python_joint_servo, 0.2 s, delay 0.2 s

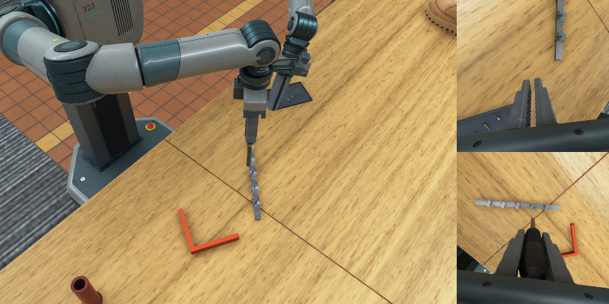R joints 110 13 -101 72 -69 90 19, 682 -37 260, -1 -1 -100, 63 -78 0, 29. L joints 84 59 -94 109 -77 61 13, 568 233 61, 3 -46 -89, -54 -76 38, 8. Torso joints 612. Base. Camera 1058 -569 1020, -39 47 -79, 76 65 0
right.servo_j([1.927, 0.226, -1.766, 1.262, -1.210, 1.578, 0.328])
right.gripper.move(0.029)
left.servo_j([1.472, 1.021, -1.641, 1.896, -1.353, 1.068, 0.221])
left.gripper.move(0.008)
torso.move(0.612)
base.move(0.000, 0.000, 0.000)

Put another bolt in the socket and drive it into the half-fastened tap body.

right.servo_j([1.927, 0.226, -1.766, 1.261, -1.210, 1.579, 0.326])
right.gripper.move(0.019)
left.servo_j([1.473, 1.167, -1.654, 2.052, -1.566, 1.101, -0.230])
left.gripper.move(0.009)
